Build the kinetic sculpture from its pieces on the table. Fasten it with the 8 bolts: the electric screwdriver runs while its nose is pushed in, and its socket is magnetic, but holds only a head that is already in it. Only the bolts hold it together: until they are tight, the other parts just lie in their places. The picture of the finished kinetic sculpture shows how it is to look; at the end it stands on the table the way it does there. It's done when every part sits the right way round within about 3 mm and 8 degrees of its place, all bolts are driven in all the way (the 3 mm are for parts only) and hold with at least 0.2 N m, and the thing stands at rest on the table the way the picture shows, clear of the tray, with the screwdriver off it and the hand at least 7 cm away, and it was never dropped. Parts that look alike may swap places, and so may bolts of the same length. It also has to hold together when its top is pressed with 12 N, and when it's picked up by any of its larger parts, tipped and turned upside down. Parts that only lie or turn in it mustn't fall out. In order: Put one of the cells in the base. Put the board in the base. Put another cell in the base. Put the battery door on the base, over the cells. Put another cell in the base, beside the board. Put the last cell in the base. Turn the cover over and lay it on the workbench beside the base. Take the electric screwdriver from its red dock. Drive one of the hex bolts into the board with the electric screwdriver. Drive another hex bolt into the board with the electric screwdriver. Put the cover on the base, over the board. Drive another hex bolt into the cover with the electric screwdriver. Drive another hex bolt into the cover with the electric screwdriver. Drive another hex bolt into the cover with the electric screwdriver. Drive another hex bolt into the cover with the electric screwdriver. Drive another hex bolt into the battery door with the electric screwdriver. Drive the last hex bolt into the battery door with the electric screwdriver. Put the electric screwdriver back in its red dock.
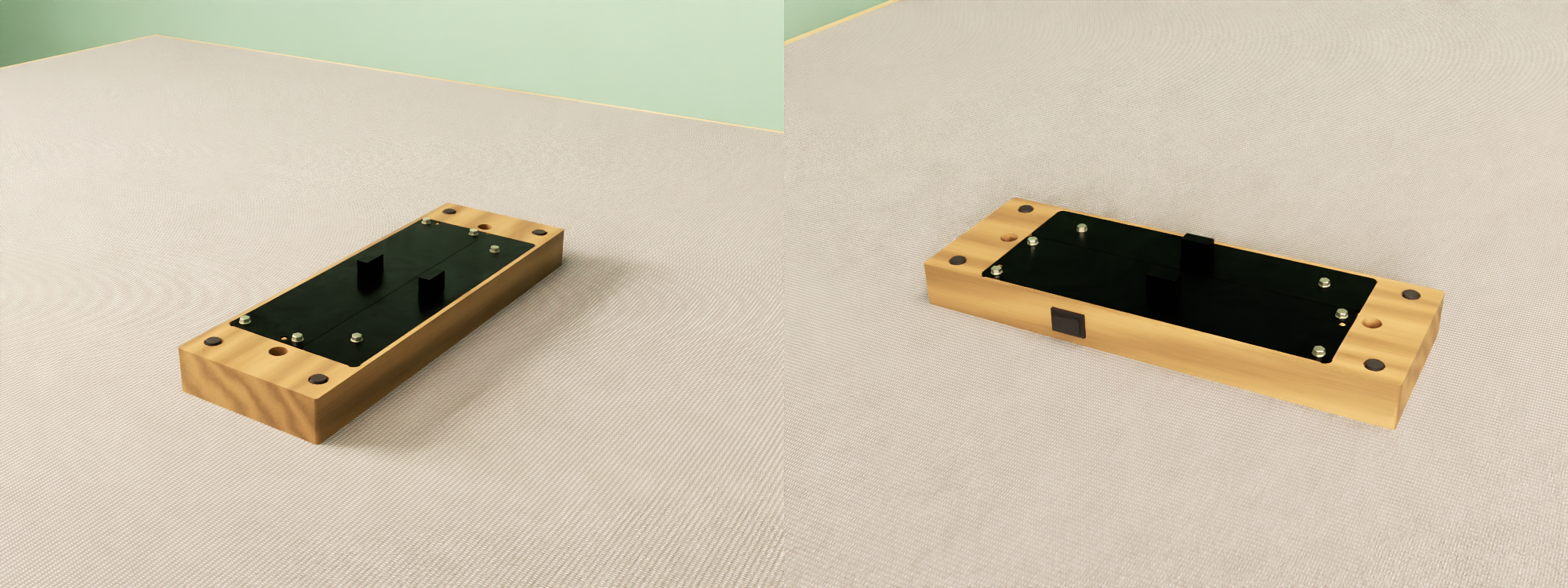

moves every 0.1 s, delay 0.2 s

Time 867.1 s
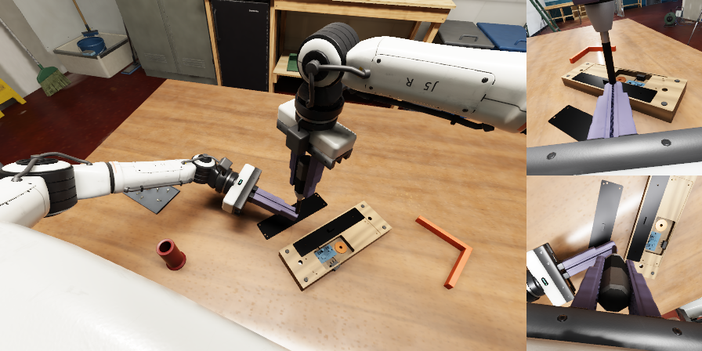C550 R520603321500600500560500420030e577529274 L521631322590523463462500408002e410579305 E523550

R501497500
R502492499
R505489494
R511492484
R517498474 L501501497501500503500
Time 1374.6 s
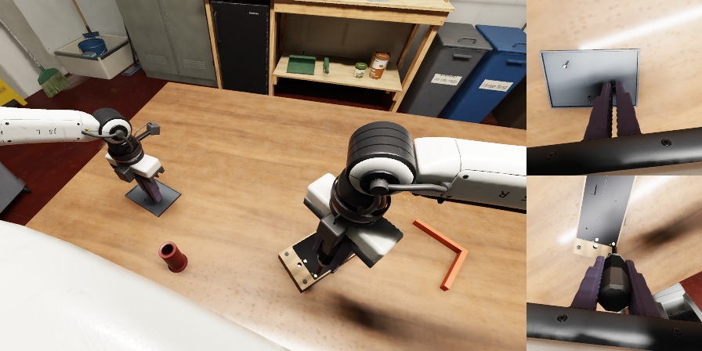C550 R530615289500600500560500420030e600539262 L421648346501600500597500475007e381542295 E523550

L502500500500458500500
L502500500500458500500e501498502
L502500500500458500500
L502500501500458500500
L502500500500458500500
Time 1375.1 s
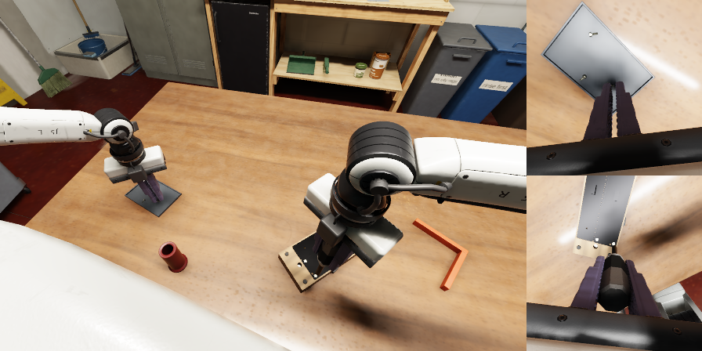C550 R530615289500600500560500420030e600539263 L422648346501600500586499551007e381542295 E523550

L502500500500457500500
L501500499500460500500
L501500500500464500500
L500501499500472500500
L500502499500483500500
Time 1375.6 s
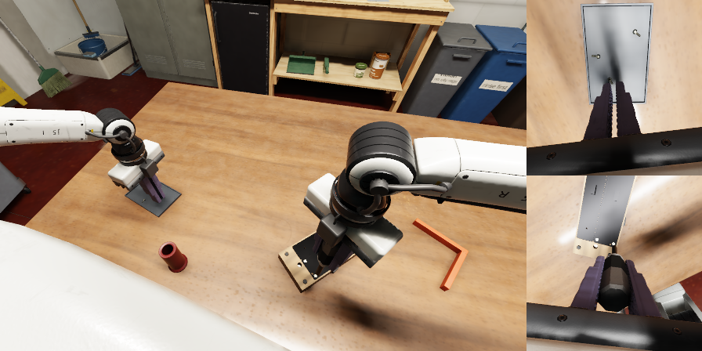C550 R530615289500600500560500420030e600539263 L423648346501600501527499596007e381543295 E523550

L500502500500492500500
L500501500500497500500
hold
hold
hold
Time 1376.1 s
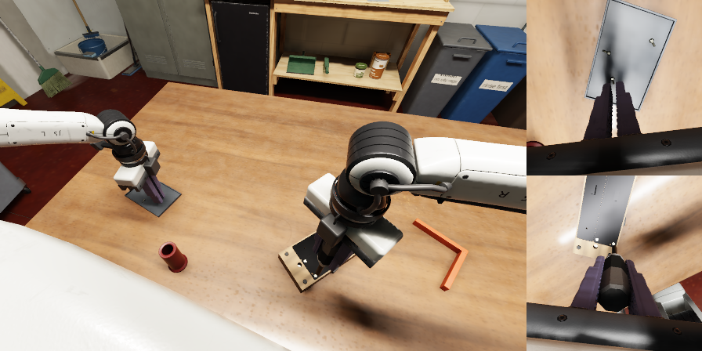C550 R530615289500600500560500420030e600539263 L423649346501600501511499599007e381543295 E523550

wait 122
L500501500
L500505501500498500500e503498504
L500509501500496500500
L500508501
L499507499
hold
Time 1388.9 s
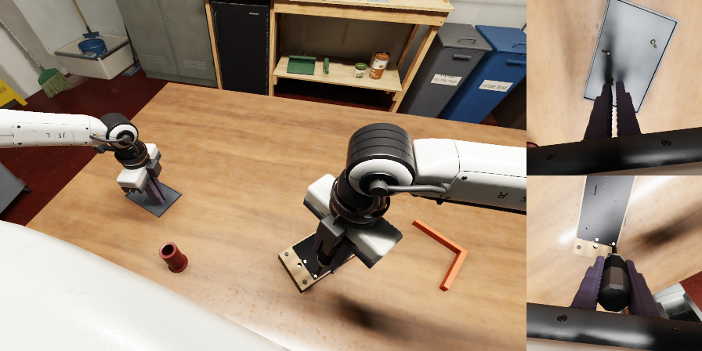C550 R530615289500600500560500420030e600539262 L422652346500600501507499600007e383543297 E523550

L501501500
L501500500500500500493
hold
hold
hold
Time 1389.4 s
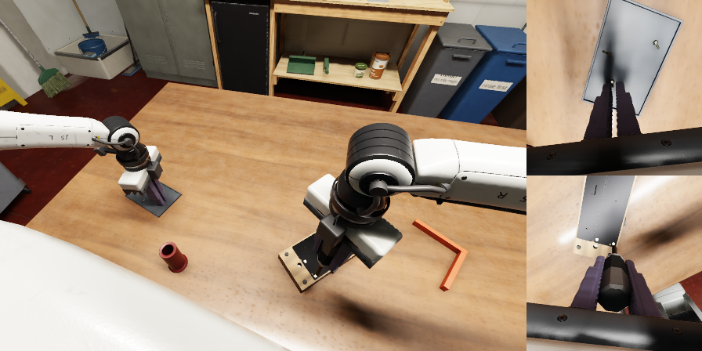C550 R530615289500600500560500420030e600539263 L423653346500600500507499600007e383544297 E523550

hold
hold
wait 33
R500497500 L500497500
R500491501 L500491500
R499485506 L502482500500503500500
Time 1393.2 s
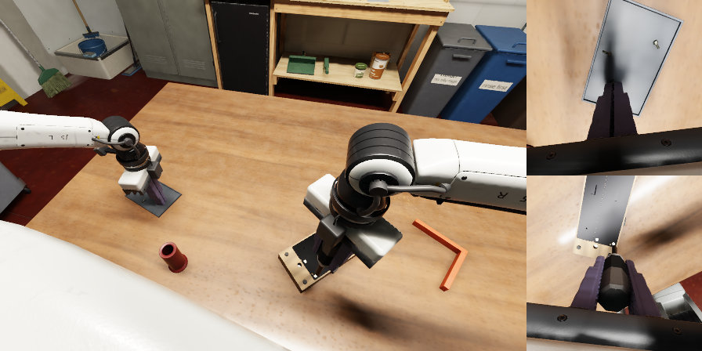C550 R530615289500600500560500420030e600539263 L423653346500600500507500600002e383544297 E523550

R499481517500502500500 L505472499500509501500
R497480529500504500500 L511470498500518502500
R495482539501505500500 L518481496501530504500
R494486543501506500500 L523493495501539505500
R495488544501506500500 L525498497502542505500
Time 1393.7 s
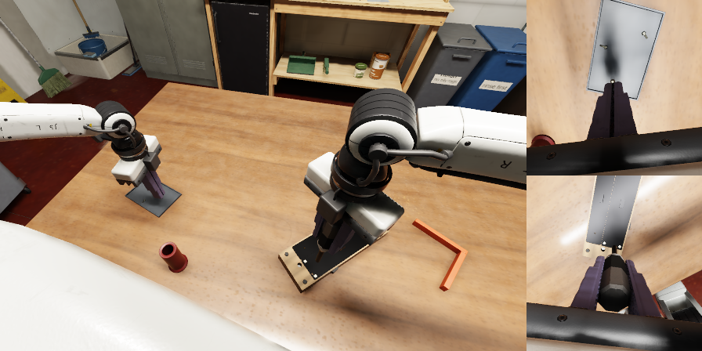C550 R529607298500600500557500418030e595535266 L426641346499600502527499596002e381541295 E523550

R496489542501506500500 L526499498503542504500e510497512
R497490536501505500500 L528498498504542502500
R498492529501504500500 L529497497504542502500
R499495520501503500500 L529498496504542501500
R499497511 L530498496504542500500e506498506
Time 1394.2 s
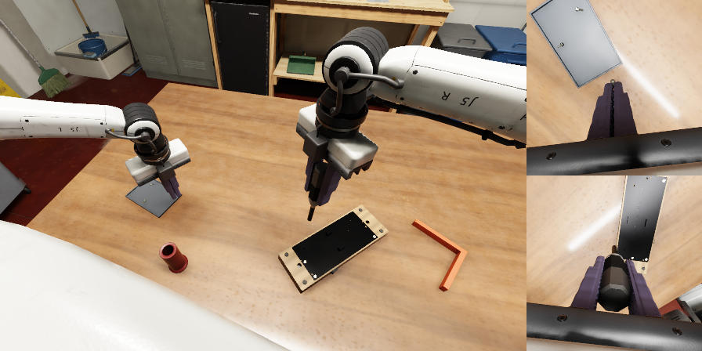C550 R527602320500600500548500412030e583533272 L440640344495599510588499548002e386541301 E523550

R499498504 L529498496505542500500
L530498496506542499500
L531499494506542498500
L534498494506542497500e503498503
L537498493508542495500
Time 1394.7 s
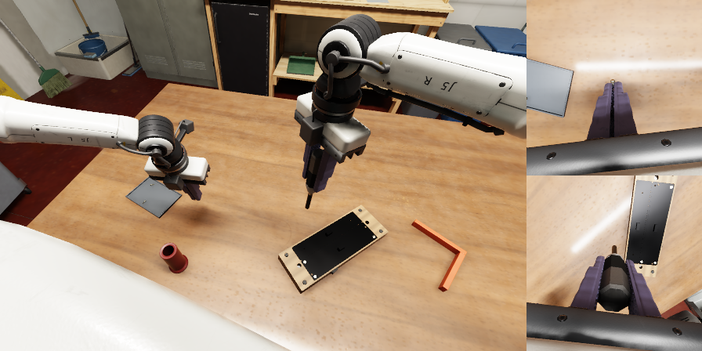C550 R527601324500600500546500411030e581533273 L457640342507598520596499471002e389542303 E523550

L541498493509541491500
L544499494509540488500
L544498494509537485500
L542498493507530484500e505501505
L539498491505525483500
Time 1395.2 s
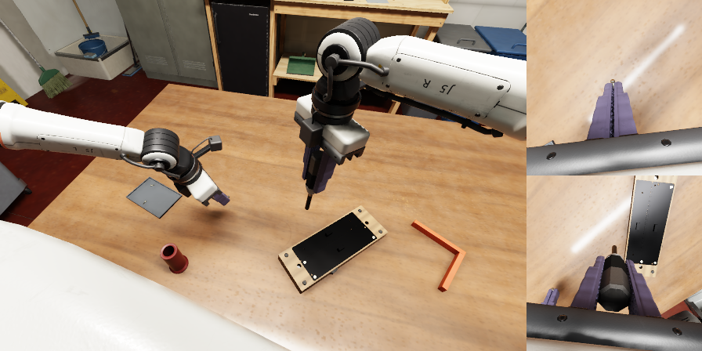C550 R527602324500600500546500411030e581534273 L478639338537591519548499412002e390543304 E523550

L536497492504522483500
L533498493503518484500e506517504
L531499494502515484500
L530499494501514484500e503538496
R500498501 L532498493501514483500
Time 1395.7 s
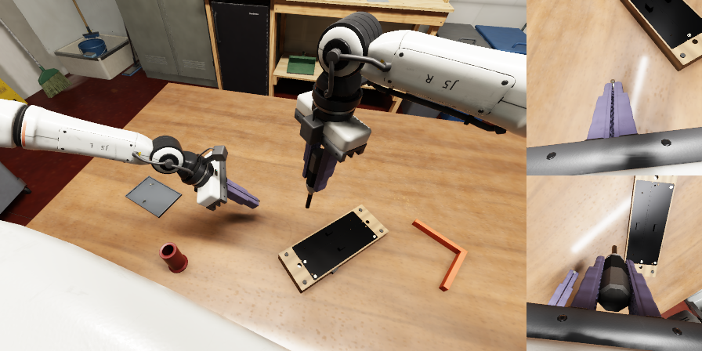C550 R527599324500600500546500411030e581532273 L498636334567574504507499400002e394547307 E523550

L535499489499516480500
L537499489498517478500
L540498489496517477500
L542498489495517477500
L533499492496513482500
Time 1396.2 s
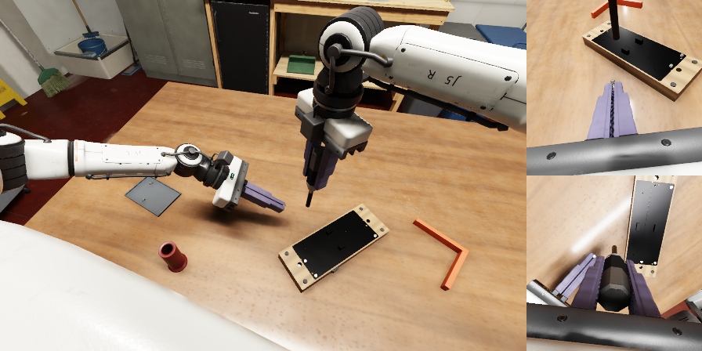C550 R527599324500600500546500411030e581532272 L517636329587546480478499403002e405573306 E523550

L518501495497507490500
L507502497499503496500
hold
hold
hold
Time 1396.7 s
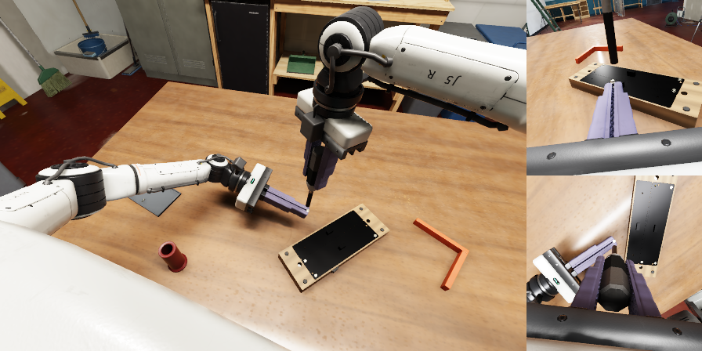C550 R527599324500600500546500411030e581532273 L529635326590523462461500408002e420583306 E523550

hold
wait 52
R501504501
R503511503
R505515504
R505514503
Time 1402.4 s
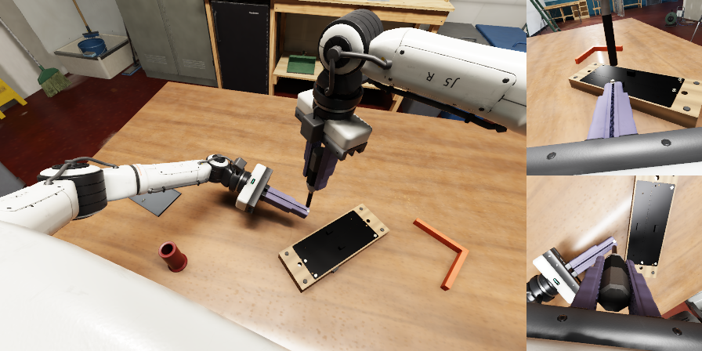C550 R527602325500600500546500411030e581533273 L529635326590524463461500408002e420583306 E523550

R504510501
R501506500 L500499500
R500504500
R500503500
R500503500
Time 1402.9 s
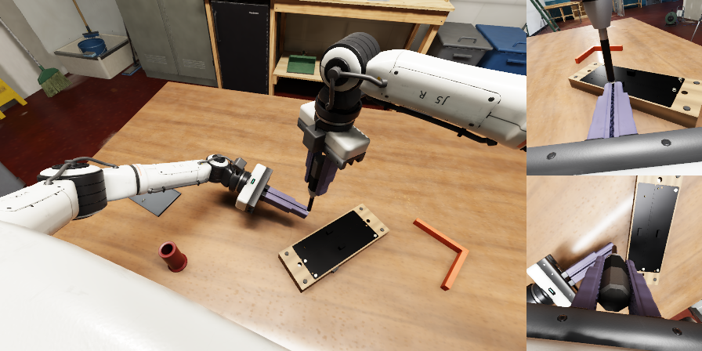C550 R529607326500600500546500411030e581536273 L529636326590524463461500408002e420583306 E523550

hold
hold
hold
hold
hold
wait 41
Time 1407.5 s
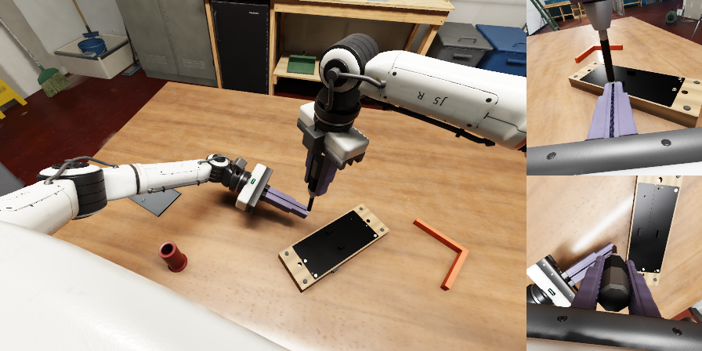C550 R529607326500600500546500411030e581536273 L529636326589524463461500408002e420583306 E523550

hold
R499501499
R499500499
R498500499
R498501498
R498502498500497500500
R499503499500492500500
R499503499500485500500
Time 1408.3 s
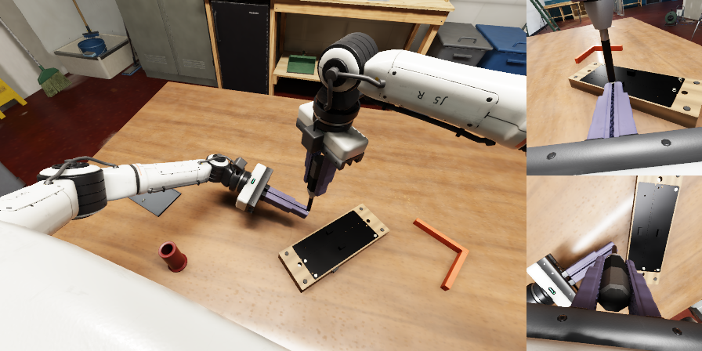C550 R528607325500600501548500412030e581536273 L529636326589524462461500408002e420583306 E523550

R500503499500478501500
R500502499500474501500
R500502499500472500500
R500502499500472500500
R500502499500473500500
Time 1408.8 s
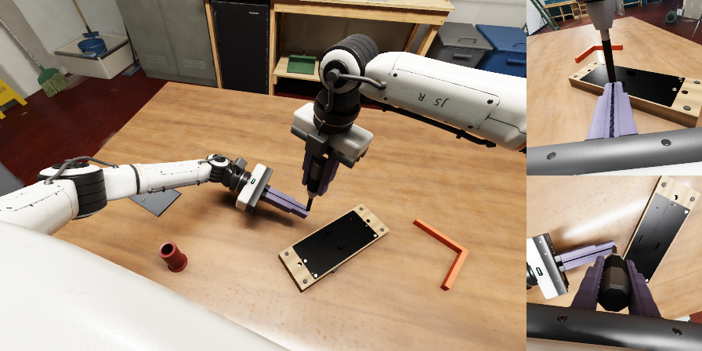C550 R528607325500600501578501438030e581536272 L529636326589524463461500408002e420583306 E523550

R501502499500473500500
R501502500500472500500
R501501500500472500500
R500501500500473500500
R500501499500473500500
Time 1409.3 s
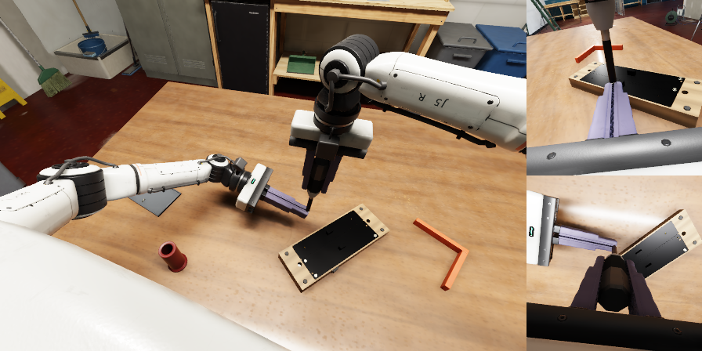C550 R529607325499600500599501484030e582537272 L529636326590524463462500408002e420583306 E523550

R500501499500473500500
R500502499500477500500
R500502499500483500500
R500501499500490500500
hold
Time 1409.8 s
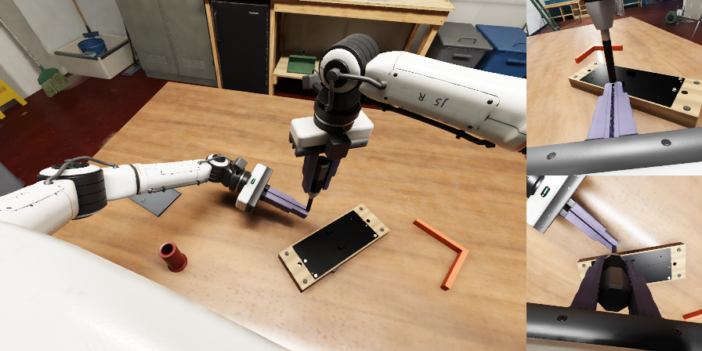C550 R529607325500600500596500526030e582537272 L529636326589524463461500408001e420583306 E523550

R500501500500502501500
R500502499500508501500
R500502499500511500500
R500502499500510500500
R500502499500507500500
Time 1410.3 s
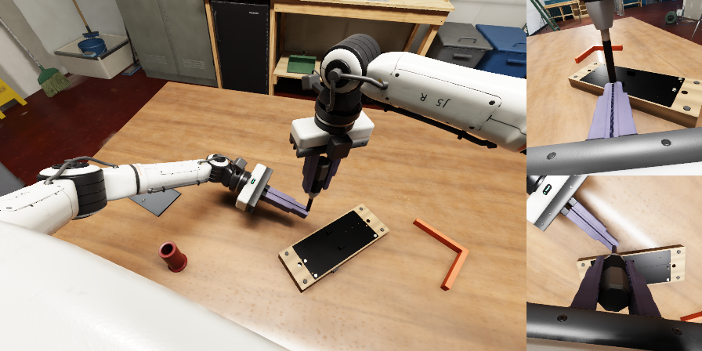C550 R529607325499600500598501520030e582537272 L529636326589524463461500408001e420583306 E523550

hold
hold
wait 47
R501501500
R502501499
R502501499500501500500
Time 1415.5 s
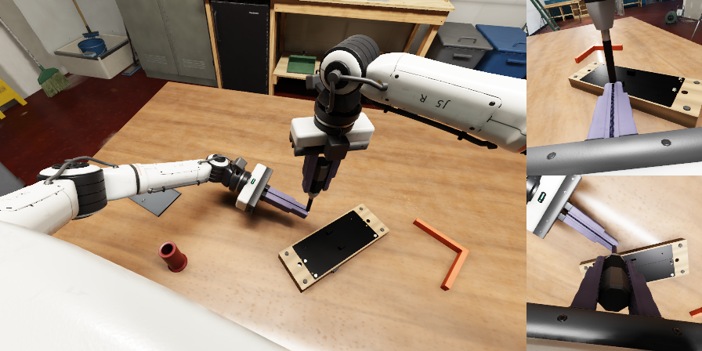C550 R529607325499600500599501514030e582537272 L529636326589524463461500408002e420583306 E523550

R502502500500506500500
R502502500499512499500
R501502500500519499500
R500501500500524499500
R500501500500527500500
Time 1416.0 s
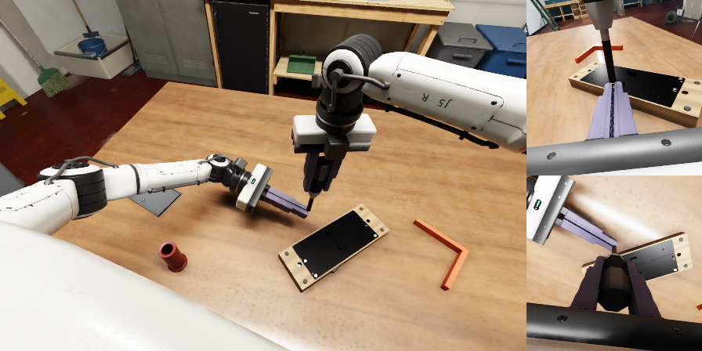C550 R529607325499600500600501497030e582537272 L529636326589524463461500408002e420583306 E523550

R500501500500527500500
R500502500500527500500
R500502500500527500500
R500501500500527500500
R500501500500527500500
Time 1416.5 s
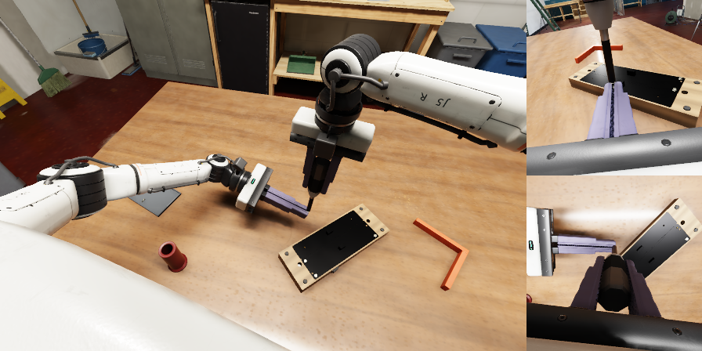C550 R529607325499600500587501450030e582537272 L529636326589524463461500408002e420583306 E523550

R500501500500527500500
R500502500501527499500
R500501500501527499500
R500500500500526500500
R500500500500520500500
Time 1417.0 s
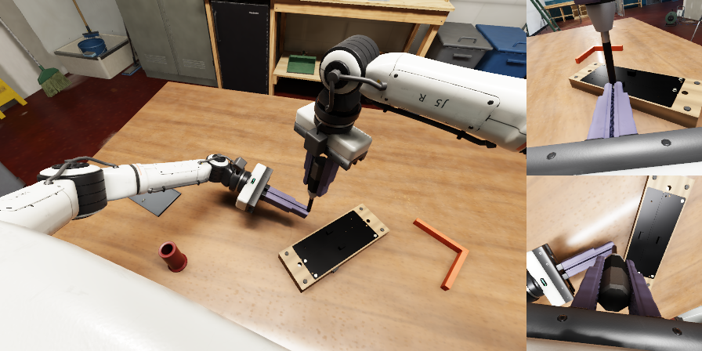C550 R529607325500600501551501414030e582536272 L529635326590524463461500408002e420583306 E523550

R499500500500514500500
hold
hold
R500500500500495500500
R500500499500490500500
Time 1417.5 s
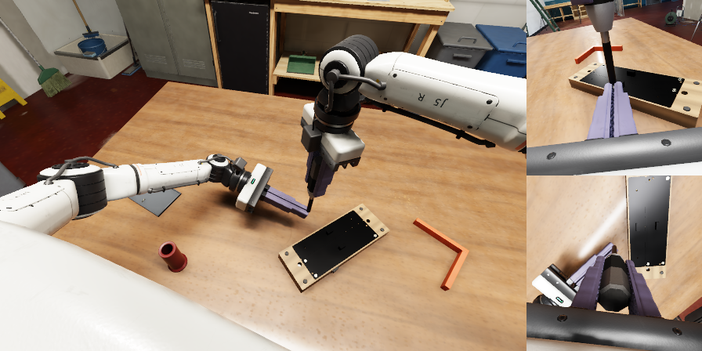C550 R528607325500600500531500405030e582536272 L529635326590524462461500408002e420583306 E523550

R500500499500489500500
R500500499500490500500
R500499500500494500500
hold
hold
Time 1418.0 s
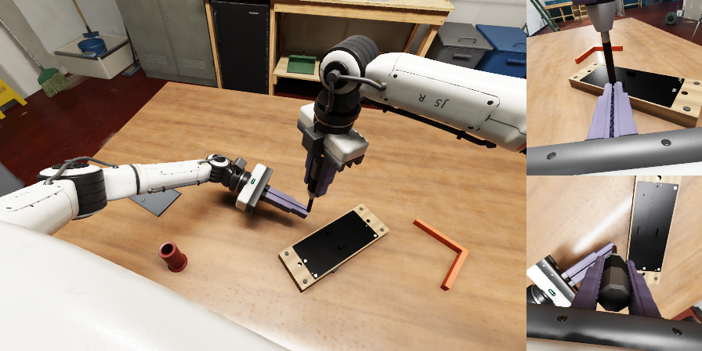C550 R528607325500600501546501411030e582536272 L529635326590524463461500408002e420583306 E523550

R500500500
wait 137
L500500500500500500515
L500500500500500500507
hold
hold
hold
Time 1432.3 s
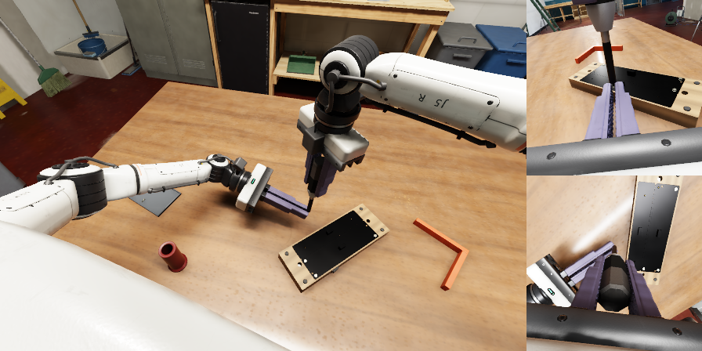C550 R529607325500600501546501411030e582537272 L529635326590524463461500408017e420583306 E523550

hold
hold
R501495499
R504490499
R514490499
R525495499
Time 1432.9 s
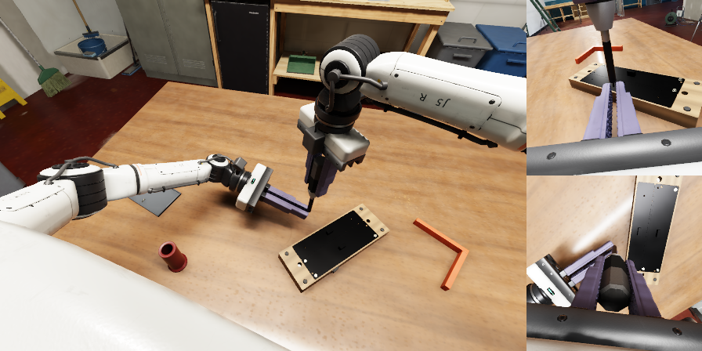C550 R529606325500600501546501411030e583536272 L529635326590524463461500408007e420583306 E523550

R537499499 L506500500501500502500
R544501498 L513500500502500505500
R547502498 L527501501504500509500
R547503498 L538503502505500513500
R546503498 L544503503506500515500
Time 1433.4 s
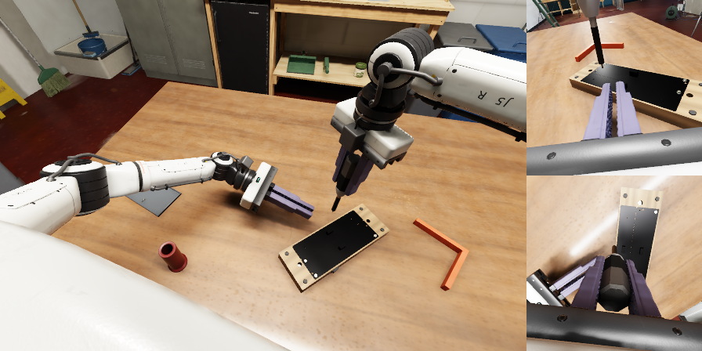C550 R549605324500600501546501411030e596536265 L535636326588531463461500408007e423581309 E523550

R543505497 L545504504507500516500
R530510499 L542503504506500515500
R516516501 L536503505506500513500
R505516501 L524509504504500509500
R500512501 L512515502502499505500e522496500
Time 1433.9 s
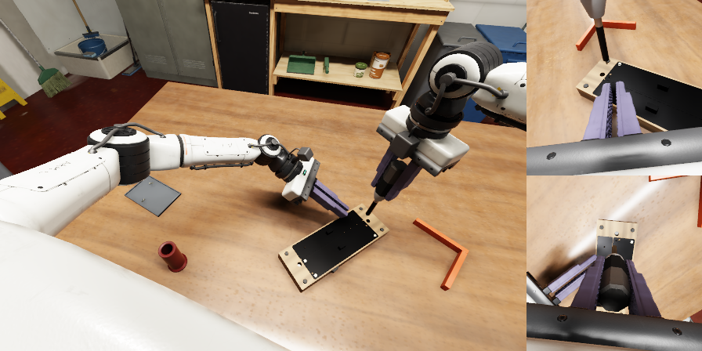C550 R567610324500600500546501411030e604538259 L558638328575557468461500408007e445571318 E523550

R498505500 L504514500501499502500
R499501500 L500509499
L499506498
R500499500 L499504499
L500503500
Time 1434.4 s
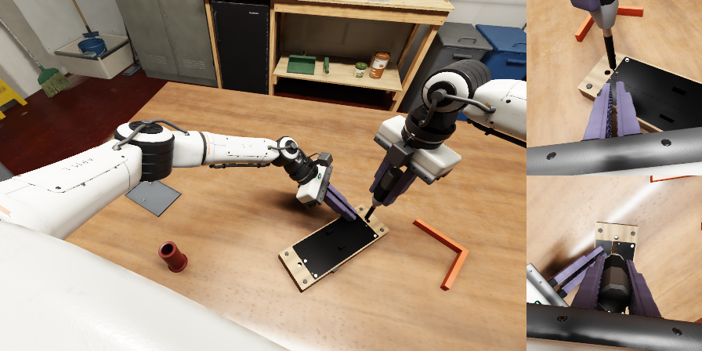C550 R568614324500600501546501411030e604540259 L561644328573561469461500408007e451571317 E523550

hold
hold
hold
hold
hold
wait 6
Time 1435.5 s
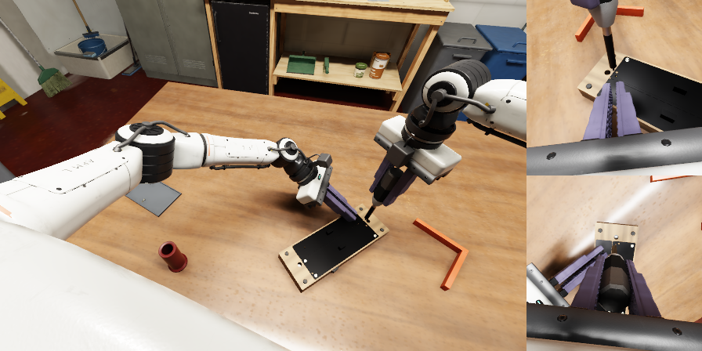C550 R567614324500600501546501411030e604540259 L562644328573561469461500408007e451571317 E523550

hold
hold
hold
hold
hold
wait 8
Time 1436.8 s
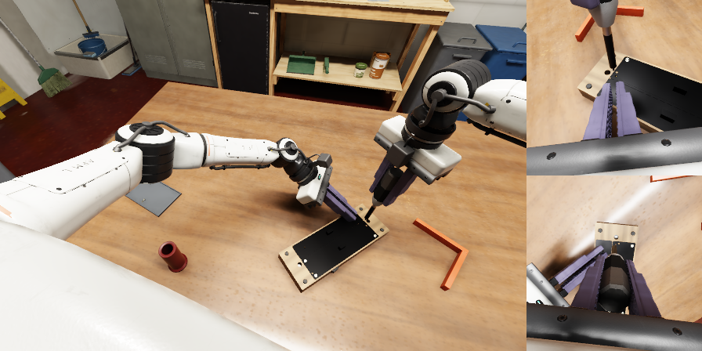C550 R567614324500600501546501411030e604540259 L562644328573561469461500408007e451571317 E523550

hold
hold
hold
hold
hold
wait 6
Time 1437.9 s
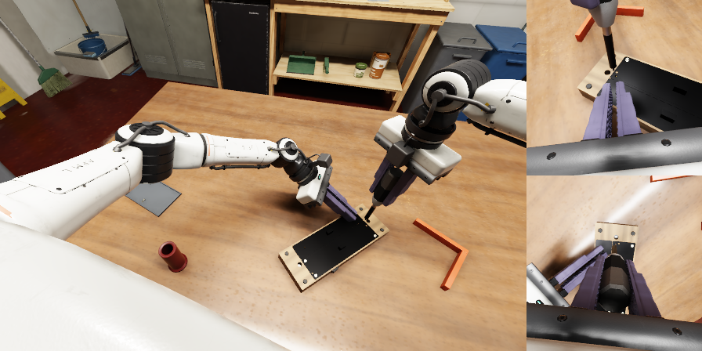C550 R567614324500600501546501411030e604540259 L562644328573561469461500408007e451571317 E523550

hold
hold
hold
hold
hold
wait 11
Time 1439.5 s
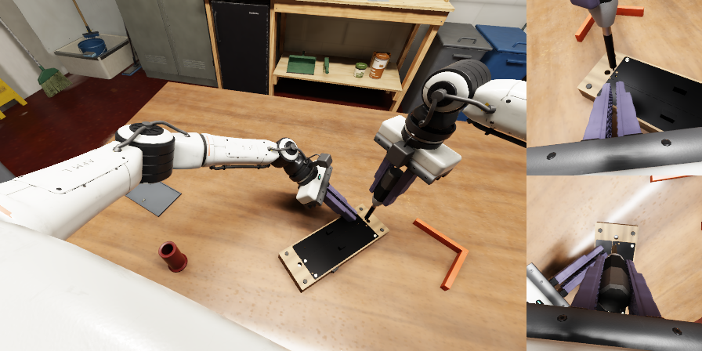C550 R567614324500600501546501411030e604540259 L562644328573561469461500408007e451571317 E523550

hold
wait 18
R500501500
R501506499
R502510498
R501510498
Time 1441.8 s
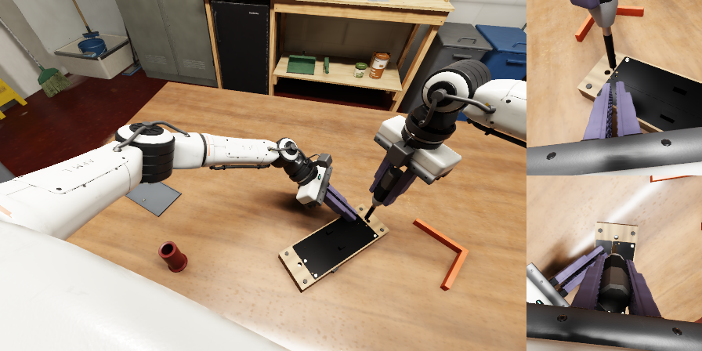C550 R567614324500600501546501411030e604541259 L562644328573561469461500408007e451571317 E523550

R500507499
R500505499
R500503500
R500503500
hold
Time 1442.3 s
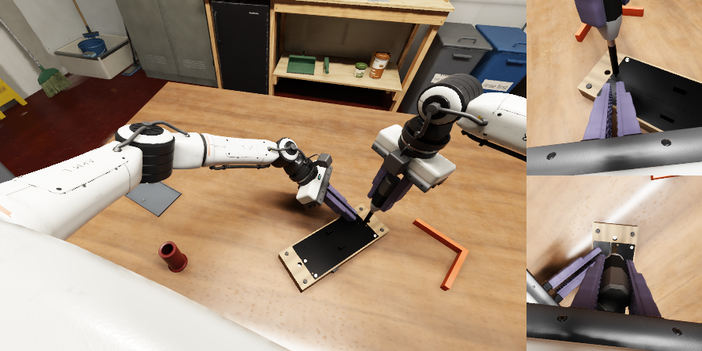C550 R568619323500600501546501411030e605542258 L562644328573561469461500408007e451571317 E523550

hold
R500503500
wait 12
R500502501
R501501501
hold
R501500501
hold
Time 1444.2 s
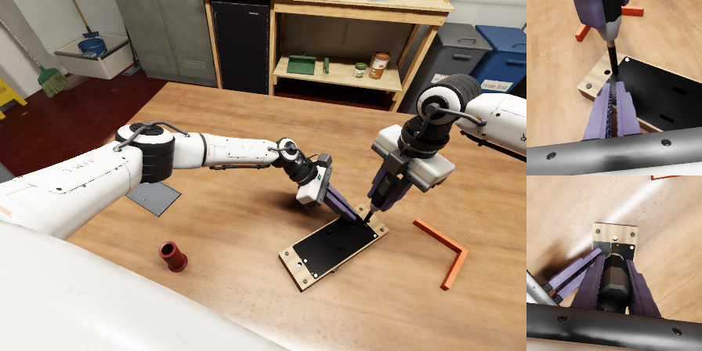C550 R568619323500600501546501411030e605543258 L562644328573561469461500408007e451571317 E523550

hold
R500500500
R500500499
R500500499
hold
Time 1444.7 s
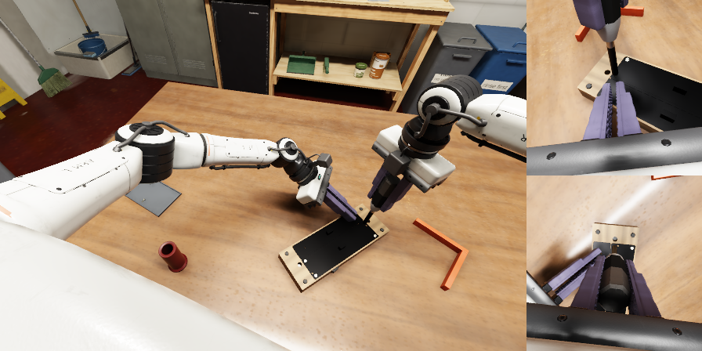C550 R568619323500600501546501411030e605543258 L562644328573561469461500408007e451571317 E523550

R500500500
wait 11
R500500500
R500501500
R500502501
R501503500
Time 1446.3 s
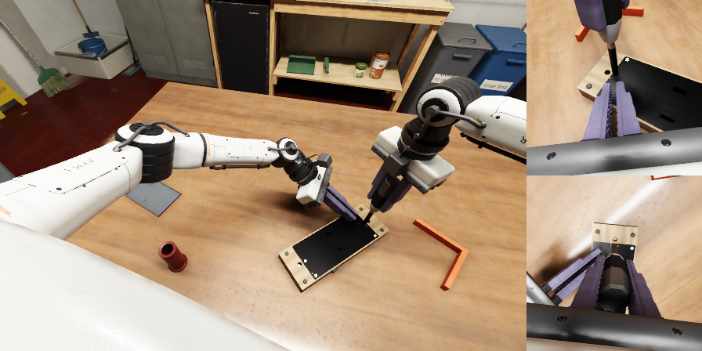C550 R568620323500600501546501411030e605543258 L562644328573561469461500408007e451571317 E523550

R501505500
R500506500
R500507500
R501508500
R501508500
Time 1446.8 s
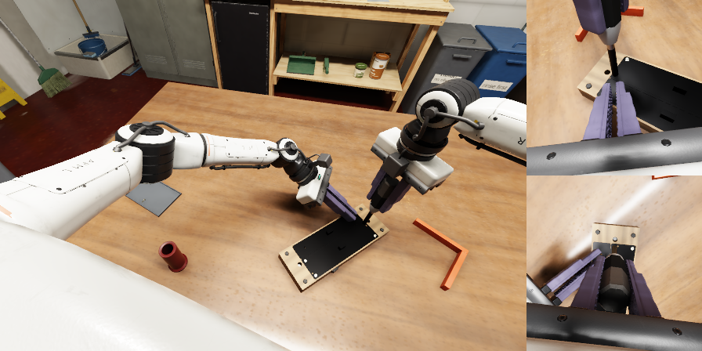C550 R568621323500600501546501411030e604544259 L562644328573561469461500408007e451571317 E523550

R501509500
hold
hold
hold
hold
